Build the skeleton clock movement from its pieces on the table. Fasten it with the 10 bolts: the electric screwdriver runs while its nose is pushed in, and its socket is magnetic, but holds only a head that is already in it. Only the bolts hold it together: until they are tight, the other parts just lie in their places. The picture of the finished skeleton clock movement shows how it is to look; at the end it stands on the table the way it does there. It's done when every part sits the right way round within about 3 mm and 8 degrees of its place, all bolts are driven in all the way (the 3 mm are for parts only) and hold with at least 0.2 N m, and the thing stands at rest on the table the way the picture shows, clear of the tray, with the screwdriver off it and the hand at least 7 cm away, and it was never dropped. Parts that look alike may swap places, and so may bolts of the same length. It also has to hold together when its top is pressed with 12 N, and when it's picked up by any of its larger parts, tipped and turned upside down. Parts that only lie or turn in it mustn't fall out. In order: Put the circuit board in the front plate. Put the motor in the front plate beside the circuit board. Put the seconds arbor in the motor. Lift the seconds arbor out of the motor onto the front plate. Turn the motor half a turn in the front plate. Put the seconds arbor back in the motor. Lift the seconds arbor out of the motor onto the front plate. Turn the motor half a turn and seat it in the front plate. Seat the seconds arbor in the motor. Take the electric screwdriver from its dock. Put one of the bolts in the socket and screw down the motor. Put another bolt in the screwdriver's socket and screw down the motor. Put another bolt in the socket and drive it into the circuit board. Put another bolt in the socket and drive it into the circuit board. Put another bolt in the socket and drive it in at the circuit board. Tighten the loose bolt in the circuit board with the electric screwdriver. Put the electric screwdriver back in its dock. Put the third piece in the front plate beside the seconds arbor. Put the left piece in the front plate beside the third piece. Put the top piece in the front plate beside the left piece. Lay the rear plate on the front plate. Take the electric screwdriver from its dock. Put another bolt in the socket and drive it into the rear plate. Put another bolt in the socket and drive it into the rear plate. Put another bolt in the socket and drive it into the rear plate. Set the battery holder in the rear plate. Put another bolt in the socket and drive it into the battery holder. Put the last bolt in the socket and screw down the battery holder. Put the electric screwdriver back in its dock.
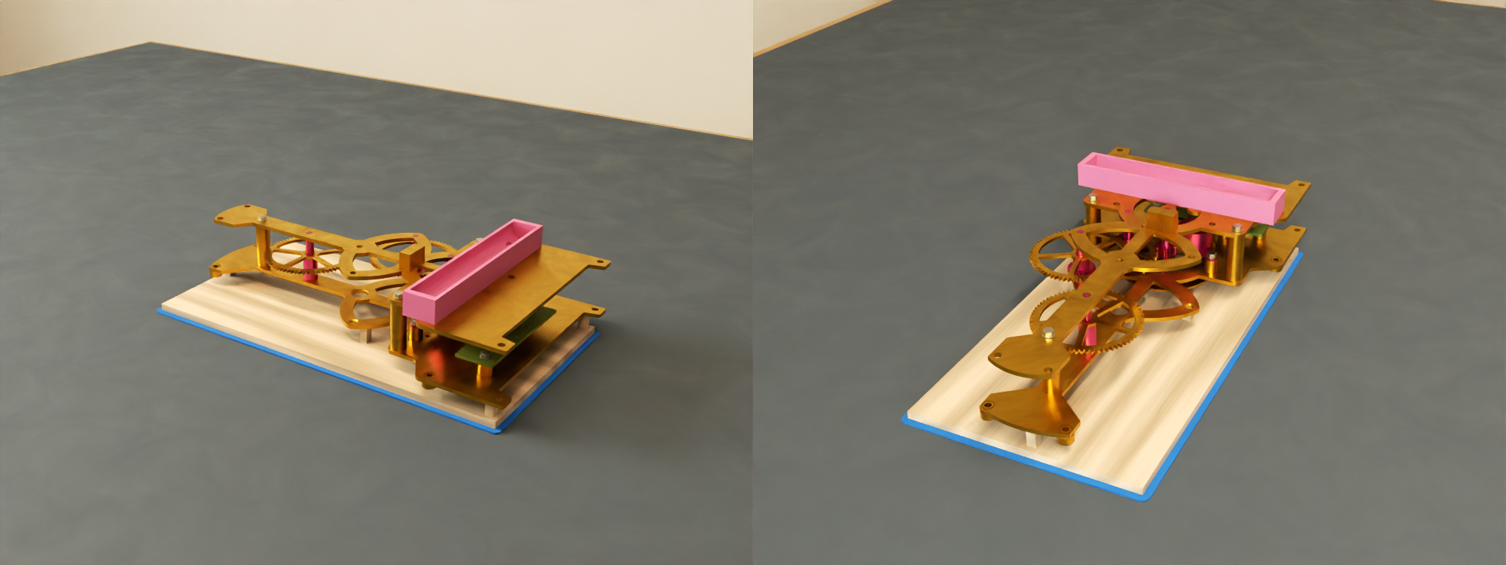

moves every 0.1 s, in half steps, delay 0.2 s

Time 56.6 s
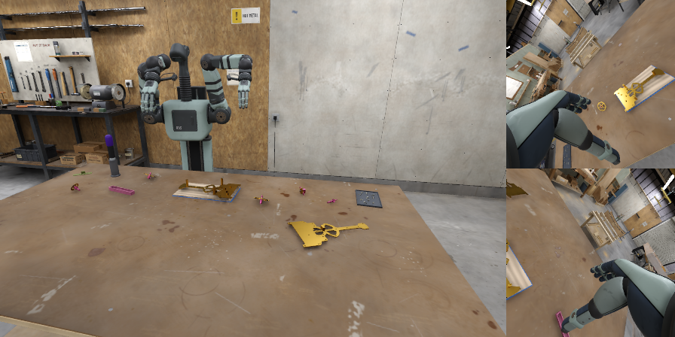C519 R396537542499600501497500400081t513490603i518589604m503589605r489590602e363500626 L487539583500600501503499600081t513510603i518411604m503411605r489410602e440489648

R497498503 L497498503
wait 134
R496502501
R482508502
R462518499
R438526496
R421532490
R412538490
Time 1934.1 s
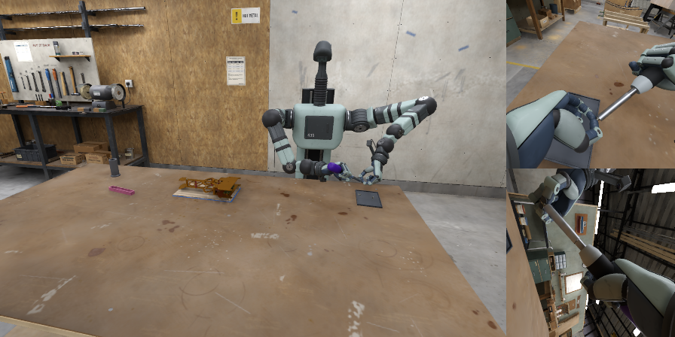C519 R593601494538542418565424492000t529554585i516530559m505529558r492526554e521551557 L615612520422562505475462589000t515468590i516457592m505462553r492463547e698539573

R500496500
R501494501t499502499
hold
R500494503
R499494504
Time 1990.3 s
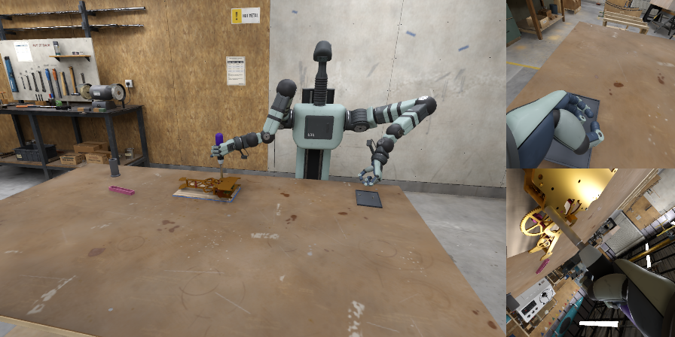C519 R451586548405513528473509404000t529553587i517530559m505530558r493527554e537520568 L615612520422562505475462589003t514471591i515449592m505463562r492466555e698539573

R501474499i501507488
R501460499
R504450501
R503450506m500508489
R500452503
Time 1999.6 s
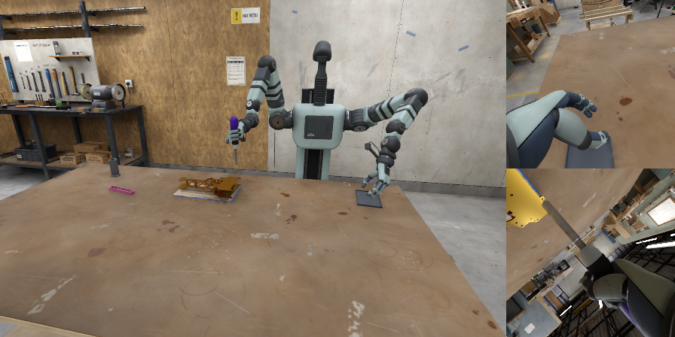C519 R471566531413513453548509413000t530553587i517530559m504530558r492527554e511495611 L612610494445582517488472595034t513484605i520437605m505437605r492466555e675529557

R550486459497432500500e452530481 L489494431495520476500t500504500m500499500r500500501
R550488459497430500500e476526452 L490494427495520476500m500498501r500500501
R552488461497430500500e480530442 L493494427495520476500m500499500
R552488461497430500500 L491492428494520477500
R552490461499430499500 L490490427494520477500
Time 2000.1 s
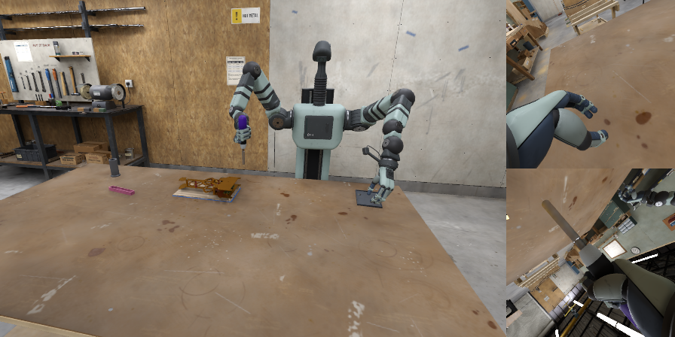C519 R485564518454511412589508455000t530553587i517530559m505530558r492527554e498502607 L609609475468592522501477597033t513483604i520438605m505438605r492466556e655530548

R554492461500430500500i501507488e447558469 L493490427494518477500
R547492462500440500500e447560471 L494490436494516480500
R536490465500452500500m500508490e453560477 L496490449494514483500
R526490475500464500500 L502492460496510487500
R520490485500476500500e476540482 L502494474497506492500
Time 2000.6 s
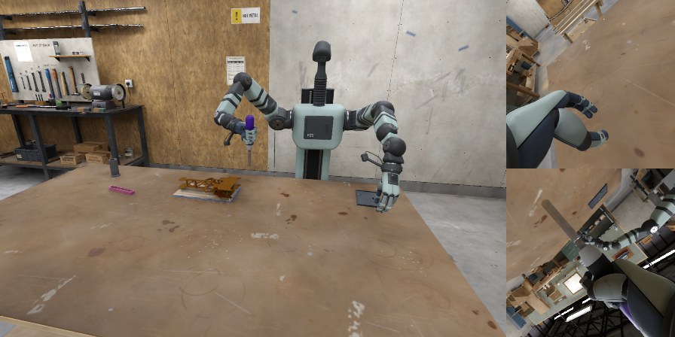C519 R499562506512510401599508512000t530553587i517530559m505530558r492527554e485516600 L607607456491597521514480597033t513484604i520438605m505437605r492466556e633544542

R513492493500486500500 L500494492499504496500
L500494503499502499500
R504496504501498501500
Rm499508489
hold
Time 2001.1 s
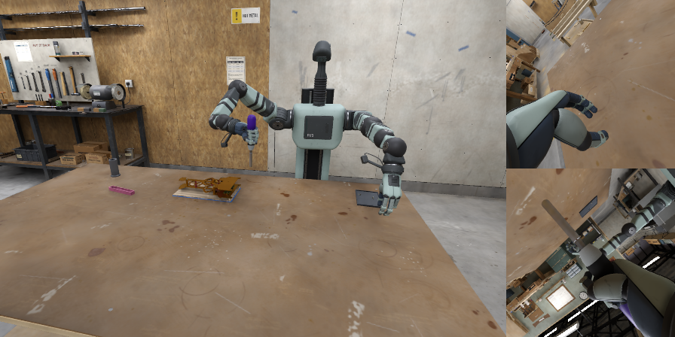C519 R501561504520510403597508521000t530553587i517530559m505530558r492527554e482521598 L606607453495598521516481597033t513484604i520438605m505437605r492466556e627557541

Ri501508488
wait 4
R503496503501500501500m501508490
B500498500
B499495500
R503498503 B499491500
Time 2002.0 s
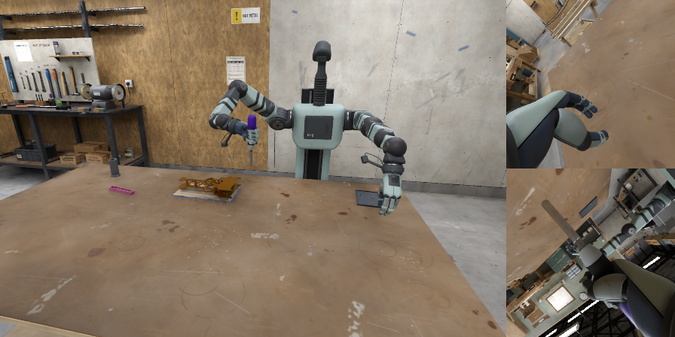C519 R501561504520511403597509521000t529553587i517530559m505530558r492527554e482521598 L607607453495598520516481597033t513484604i520438605m505437605r492466556e626557541

B499487500
B498482501
B498478501
Rr499510493 B497474501
B497471501
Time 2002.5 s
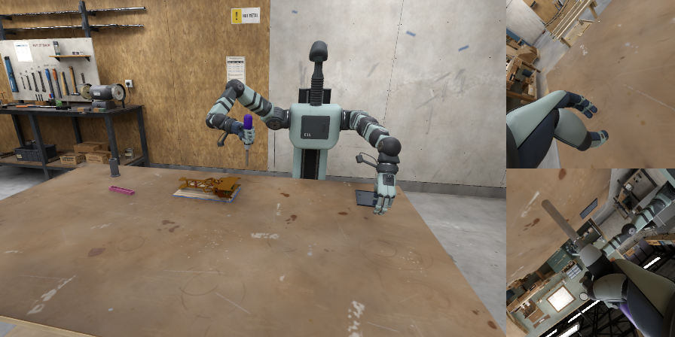C519 R495561506521511403597509522000t529553587i517530559m505530558r492527554e474521600 L601607454494598520516481597033t513484604i520438605m505437605r492466556e619557543

B497467501
Rm500507489 B496463501
B496460501
B496458501
B495453501
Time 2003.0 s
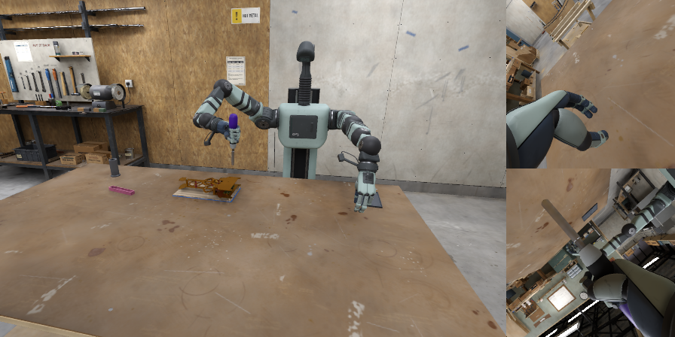C519 R478561509521511403597509522000t529553587i517530559m505530558r492527554e456521604 L584607459494598520516481597033t513484604i520438605m505437605r492466556e601557547

B494450501
B495448501
Rr499509492 B495446501
B494443502
B493440502
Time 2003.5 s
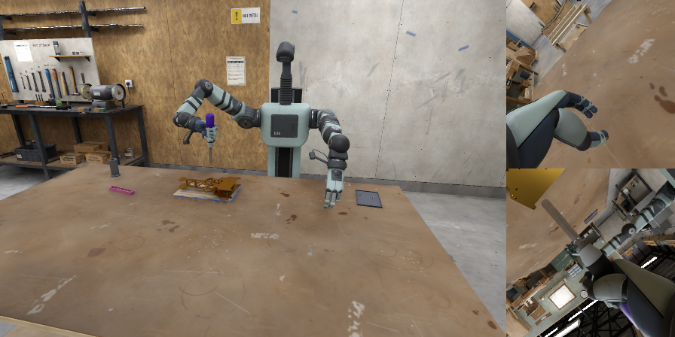C519 R450561516521511403597509522000t529553587i517530559m505530558r492527554e430521610 L556606466494598520515481597033t513484604i520438605m505437605r492466556e575557554

B494438502
Rm499508489 B494436501
B493434502
B493433502
B493432502
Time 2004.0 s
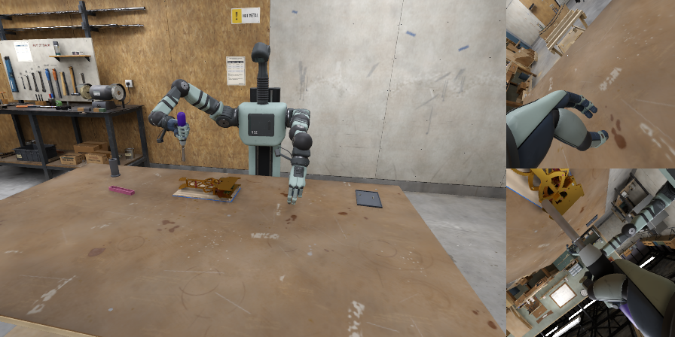C519 R421561523522511403597509523000t529553587i517530559m504530558r492527553e397521617 L528607473494598520515481597033t513484604i520438605m505437605r492466556e543557562

B493430502
Rm501508489 B493430502
B493430502
B493430502
B492429502
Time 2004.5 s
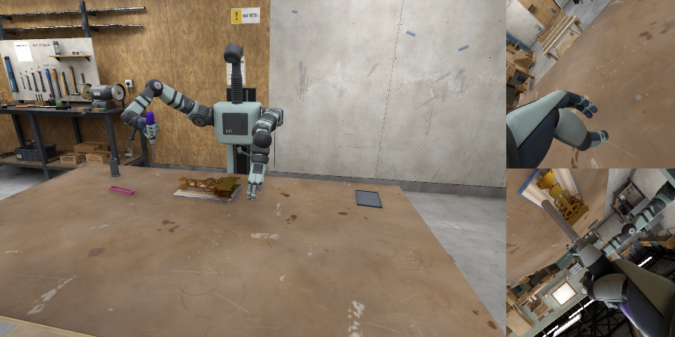C519 R382561532523511403597509524000t529553587i517530559m505530558r492527553e361521625 L488607483494598520514481597033t513484604i520438605m505437605r492466556e507557571

B492429502
B493430501
B493431502
B493431502
B493433502
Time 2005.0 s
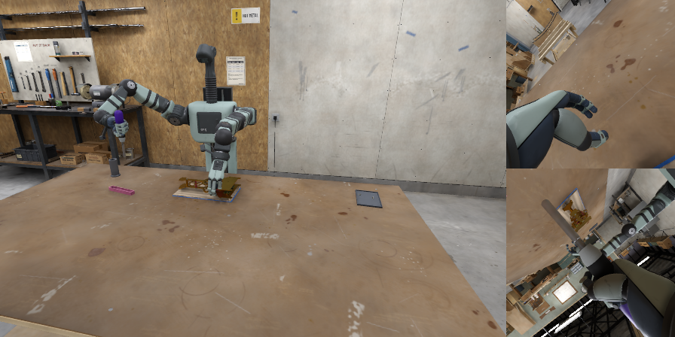C519 R349561539523511403597509524000t529553587i517530559m505530558r492527553e323521633 L456606491494598520513481597033t513484604i520438605m505437605r492466556e470557580

B493434502
B494436502
B494437501
B494439501
B494441502
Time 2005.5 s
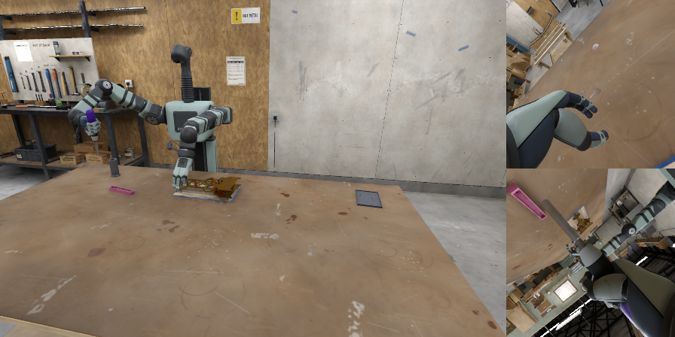C519 R315561546524511404596509525000t529553587i517530559m505530558r492527553e289521639 L422607499494598520512481597033t513484604i520438605m505437605r492466556e436557588

Rm500508490 B494444502
B494446502
B495449501
B495452501
B495456501
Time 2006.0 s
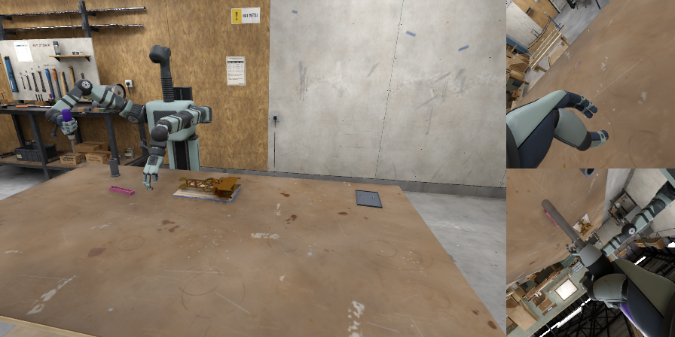C519 R285561552525511404596509526000t529553587i517530559m505530558r492527553e260521645 L393607505494598520512481597033t513484604i520438605m505437605r492466556e407557594

B496459501
B496462501
B496466501
B497470501
R504496504 B498473501
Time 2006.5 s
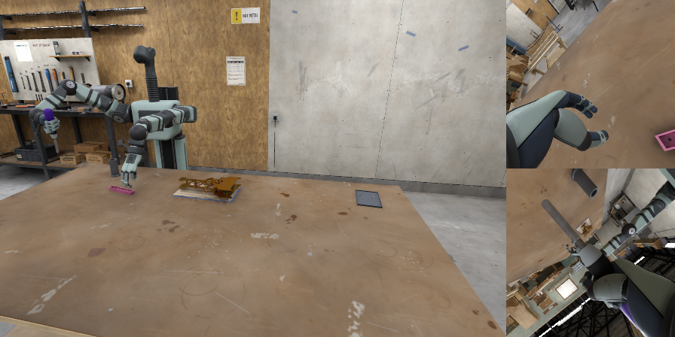C519 R263561556525511404596509526000t529553587i517530559m505530558r492527553e239521649 L371607510494598520511481597033t513484604i520438605m505437605r492466556e386557599

B498477501
B498481500
B498485500
B499489501
B499493501
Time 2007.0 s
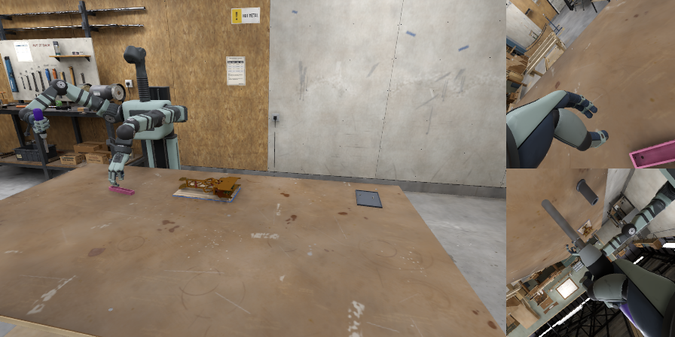C519 R251561559525511404596509526000t529553587i517530559m505530558r492527553e227521651 L359607512494598520511481597033t513484604i520438605m505437605r492466556e374557602

hold
hold
hold
hold
hold
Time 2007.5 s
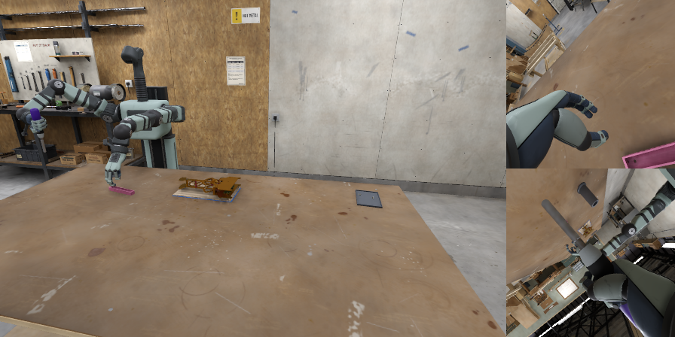C519 R249561559525511404596509526000t529553587i517530559m505530558r492527553e225521652 L357607513494598520511481597033t513484604i520438605m505437605r492466556e373557602

hold
Rm500507489
hold
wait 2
Rr500510492
hold
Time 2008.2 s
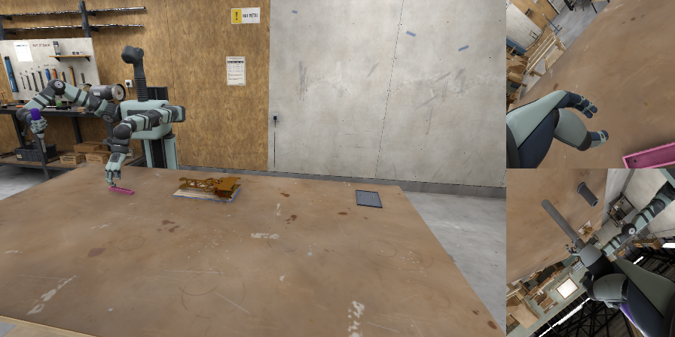C519 R249561559525511404596509526000t529553587i517530559m505530558r493527553e225521652 L357607513494598520511481597033t513484604i520438605m505437605r492466556e373557602

L503500508
L496508518499502501500
L488514533500504500500
L485514538500506500500
L491512530500504500500
L496508518
hold
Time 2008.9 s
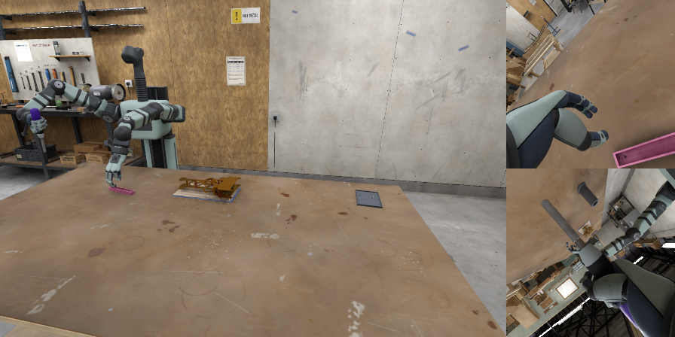C519 R249561559525511404596509526000t529553587i517530559m505530558r493527553e225521652 L354610519494598520514481597033t513484604i520438605m505437605r492466556e377545603

Rr499509493
hold
L501498504
Rm500508490
Rr499509492
hold
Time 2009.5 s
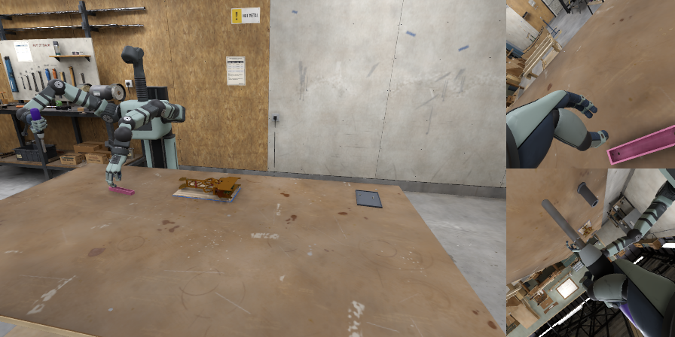C519 R249561559525511404596509526000t529553587i517530559m505530558r492527553e225521652 L354610519494598520514481597033t513484604i520438605m505437605r492466556e377544604

hold
hold
hold
hold
hold
hold
hold
Rr498510493
hold
hold
hold
hold
Rr500509492
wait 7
Rm500507489
hold
hold
hold
hold
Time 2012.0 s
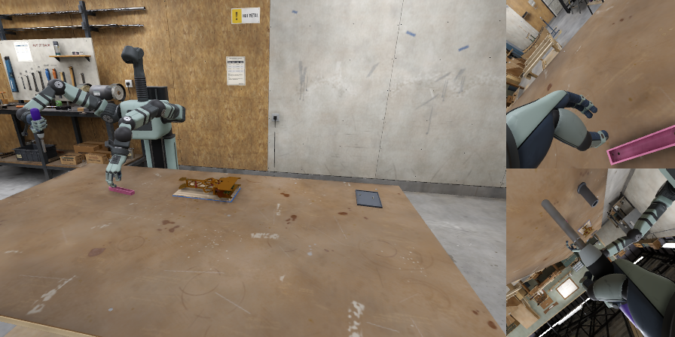C519 R249561559525511404596509526000t529553587i517530559m504530558r492527553e225521652 L354610519494598520514481597033t513484604i520438605m505437605r492466556e377544604

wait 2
L500500514496506499500
L498500528490514499500
L492498548483524498500
L487500565477532498500
L483504564479532499500
Ri502508488 L484510551483526500500
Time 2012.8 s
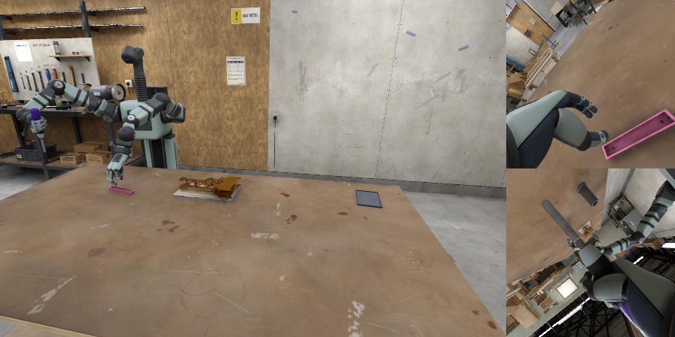C519 R249561559526511404596509526000t529553587i517530559m504530558r492527553e225521652 L352611528498600509530492595033t513484604i520438605m505437605r492466556e388533608

L491516530490516499500
L497518514
L500514506
hold
hold
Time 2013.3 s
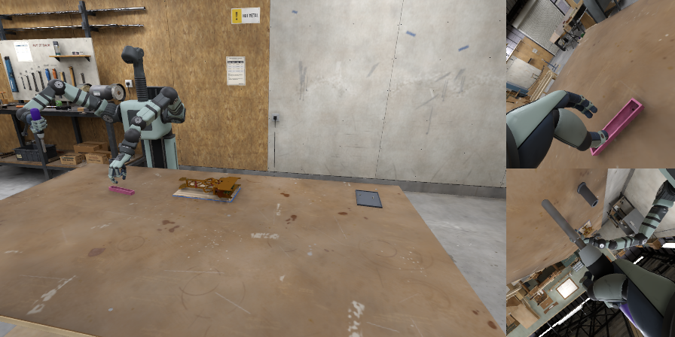C519 R249561559525511404596509526000t529553587i517530559m504530558r492527553e225521652 L350615535500600501542499591033t513484604i520438605m505437605r492466556e393530610

L503498503
hold
hold
hold
Rr499510493
hold
Rm501508490
Ri501508488
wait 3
Rm500508490
hold
Rr499509492
L503500503
L501514504497500500500
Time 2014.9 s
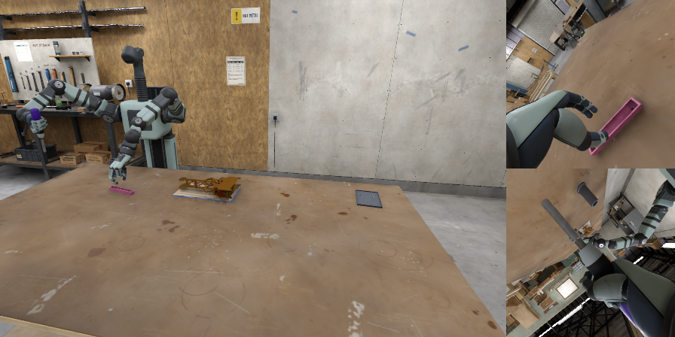C519 R249561559525511404596509526000t529553587i517530559m505530558r492527554e225521652 L350615535500600501542499591033t513484604i520438605m505437605r492466556e393530609

L499532504
Rm499507489 L500538506
L502530507
L503516506
hold
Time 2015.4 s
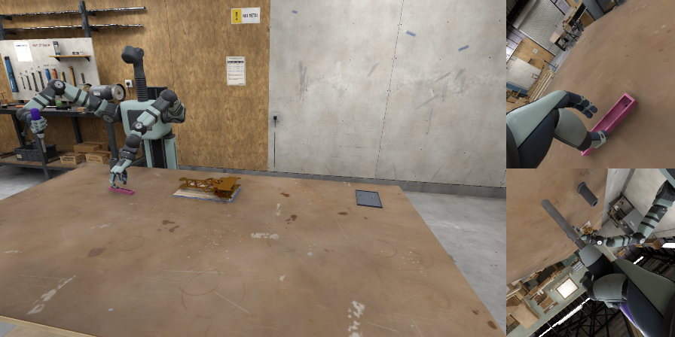C519 R249561559525511404596509526000t529553587i517530559m504530558r492527553e225521652 L349622535500600500542500591033t513484604i520438605m505437605r492466556e393534608

hold
hold
hold
Rm501508490
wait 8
L503500503
hold
hold
hold
Rm500507489
L501500501
L500506500497500500500
L500514497
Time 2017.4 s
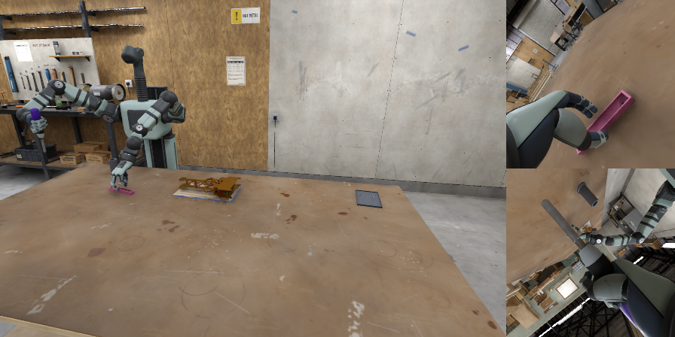C519 R249561559525511404596509526000t529553587i517530559m505530558r492527553e225521652 L350623536500600500541500591033t513484604i520438605m505437605r492466556e393534608

L500516497499500499500
L501514499
hold
L503500503
Rm499508490
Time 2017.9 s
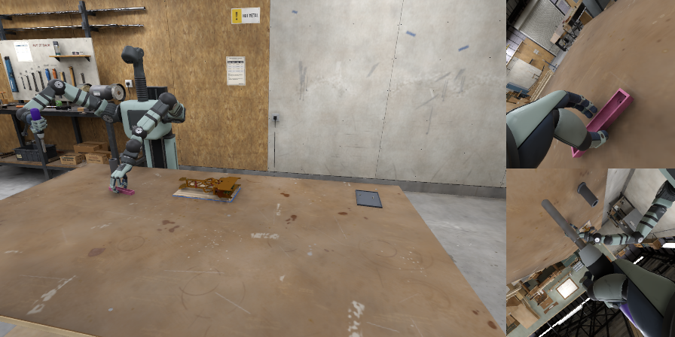C519 R249561559525511404596509526000t529553587i517530559m505530558r492527553e225521652 L349626535501600499541501591033t513484604i520438605m505437605r492466556e392537606

hold
Li500501500m500501500
Lt500496500i500504500m500504500
Lt500493500i500508500m500508500
Rm501508489 Lt500490500i500510500m500510500
Lt500498500i500501500m500501500
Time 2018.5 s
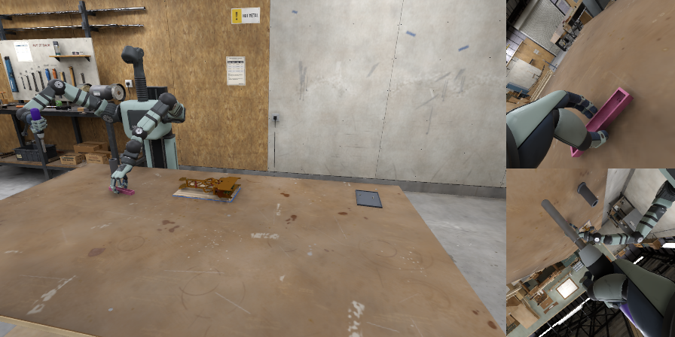C519 R249561559525511404596509526000t529553587i517530559m504530558r492527553e225521652 L349626535501600499542501591026t513480604i520442605m505441605r492466556e392537606

Lt500495499i499502499m500502499r500500499
Lt501490497i499504498m500504498r500500497
Lt501487497i499507498m500506498
Lt501489497r500500498
Lt501488497i499507499m499506498r500500498
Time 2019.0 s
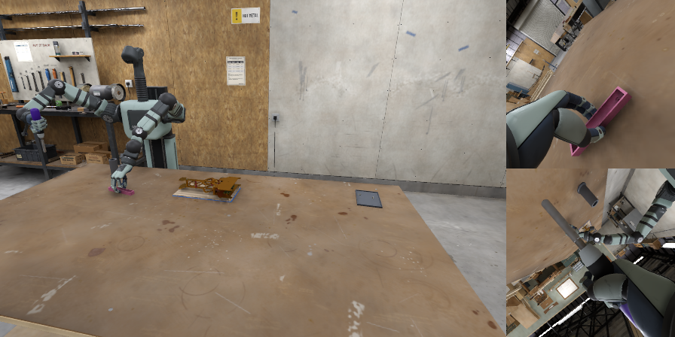C519 R249561559525511404596509526000t529553587i517530559m505530558r492527553e225521652 L349626535500600499541501591018t513476604i520445605m506445605r492466553e392537606

Lm499507498r500500498
Lr500500498
Li500507498m500506498r500500498
Lr500500498
L500494503r500500498
L500488503r500499498
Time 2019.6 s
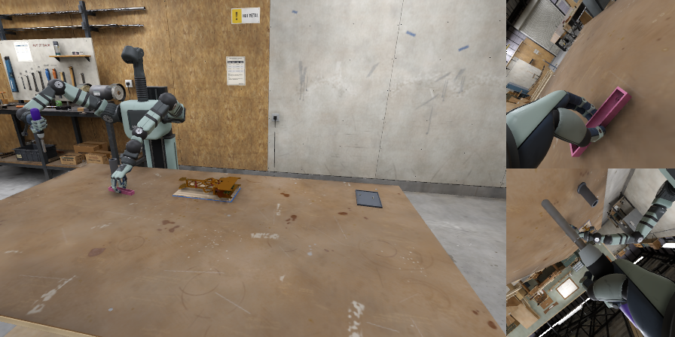C519 R249561559525511404596509526000t529553587i517530559m505530558r492527553e225521652 L349626535500600499542501591017t513476604i520446605m505446605r492466550e392537606

L501480504
L503472503
Rr500510493 L503466503r500499499
L503464503
L503466500
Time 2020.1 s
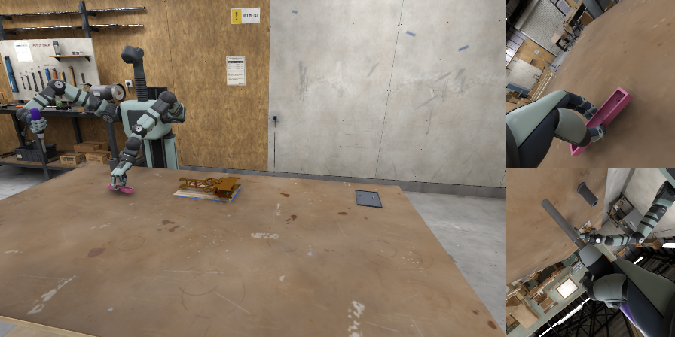C519 R249561559525511404596509526000t529553587i517530559m505530558r492527553e225521652 L349622535500600499541501591017t513476604i520446605m505446605r492465548e392533608

L501472501
L501480501
Rr499509492
L503496503
Rm499508489
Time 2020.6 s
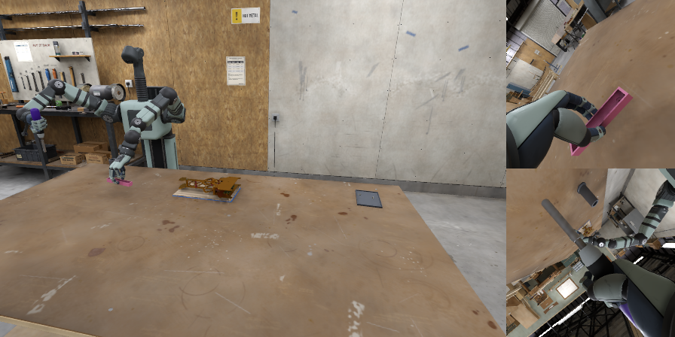C519 R249561559525511404596509526000t529553587i517530559m505530558r493527554e225521652 L349615535500600499541501591017t513476604i520446605m505446605r492464547e393530610

hold
L501498501
hold
hold
hold
Rm501508490
Ri501508488r499509492
hold
Lt501487496
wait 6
Rr499510493
hold
hold
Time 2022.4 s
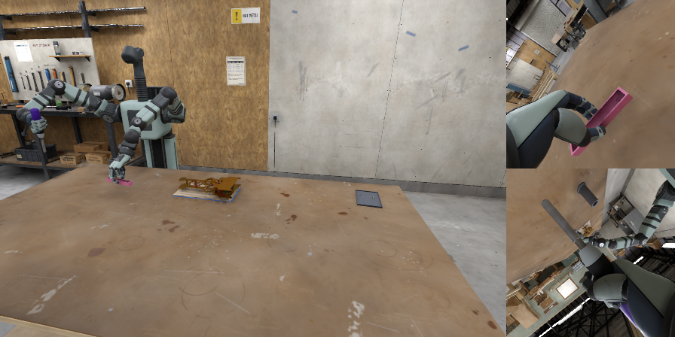C519 R249561559525511404596509526000t529553587i517530559m505530558r492527554e225521652 L349615535500600499541501591017t513476604i520446605m505446605r492464547e392530610

Rm500507489
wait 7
Rr498509492
hold
hold
Rr499509492
hold
L504498504500498500500
L514494505499488501500
Rr500509492 L526488508499474501500
L540482511500458500500
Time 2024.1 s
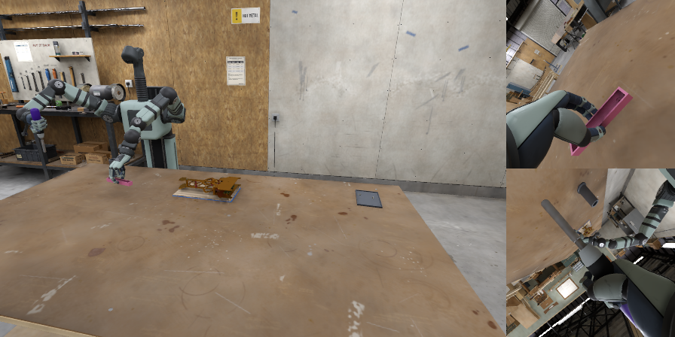C519 R249561559525511404596509526000t529553587i516530559m505530558r492527553e225521652 L350615535500600499538501592017t513476604i520446605m505446605r492464547e393529610

L550478512500448500500
L555478514500440500500
Rr499510493 L558480514500436500500
L560480513500434500500e487496502
L561478512501434501500
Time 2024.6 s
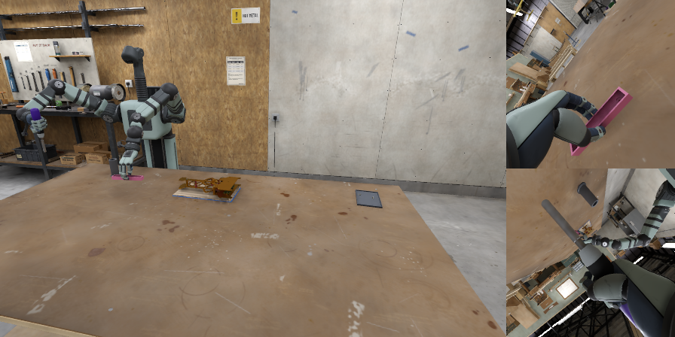C519 R249561559525511404596509526000t529553587i516530559m505530558r492527553e225521652 L362610537500600499496501600017t513476604i520446605m505446605r492464547e392523613

L564476514501434501500
L563474516500434500500
L562476513500434500500
L562476510500434500500
L562478510501434501500i498507498
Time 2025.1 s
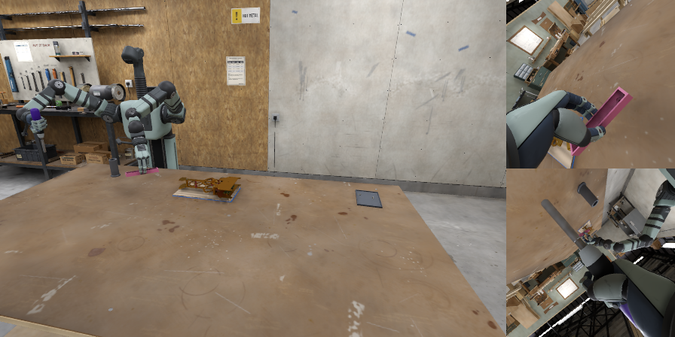C519 R249561559525511404596509526000t529553587i516530559m505530558r492527553e225521652 L380604540499600499434500575017t513476604i520446605m505446605r492464547e388523613

L561480509501436501500e459520485
L553484509500446500500e455516490
L543484510500458500500e460512492
L533488509501470499500
L524492507501478499500e473514493
